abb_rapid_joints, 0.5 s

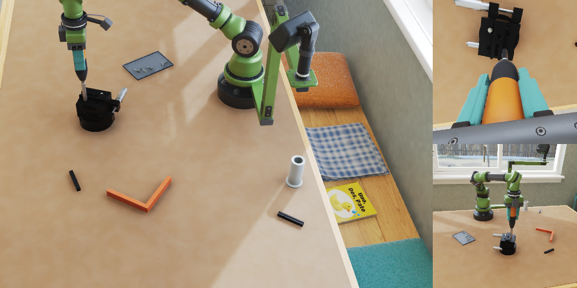R joints 21 54 78 59 -96 122 -5, 504 104 240, 0 1 -100, 0 100 1, 36. Camera 364 1585 1354, -13 -70 -70, -99 14 4
MoveAbsJ [20.6,54.3,78.1,58.6,-95.6,122.5,-5.4], vmax, fine, tool0;
g_MoveTo 35.8;

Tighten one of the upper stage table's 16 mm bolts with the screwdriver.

MoveAbsJ [21.2,54.6,78.3,60.1,-95.5,121.6,-4.2], vmax, fine, tool0;
g_MoveTo 0.0;
